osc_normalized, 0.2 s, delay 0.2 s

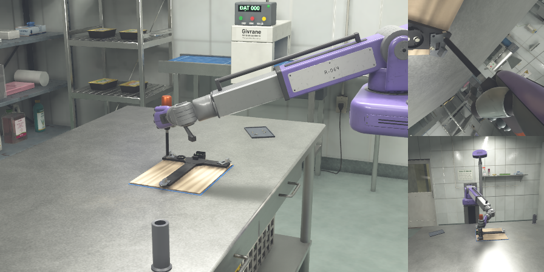R 784 36 143, 17 -98 -10, 93 20 -30, 0, tips 36 65 102, 19 32 73, 5 29 74, -8 25 70, -20 27 71. Base. Camera -70 1789 652, 37 -89 -28, -92 -38 -1

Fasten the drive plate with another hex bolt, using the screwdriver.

[0.002, 0.000, -0.006, 0.000, 0.000, 0.000, 1.00, 0.000, 0.000, 0.000, 0.000, 0.000, 0.000, 0.000, 0.000, 0.000, 0.000, 0.000, 0.000, 0.000, 0.000, 0.000, 0.000, 0.000, 0.000]
